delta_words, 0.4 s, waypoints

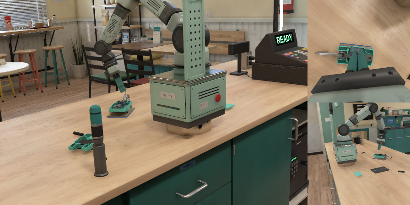R -174 432 1903, 37 92 -12, 8 -16 -98, 6. Camera 552, -1 26 97, 100 5 0

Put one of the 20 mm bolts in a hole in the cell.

R left 44 down 19 near 28 tipaway 9 cw 5 tipright 8 close 6
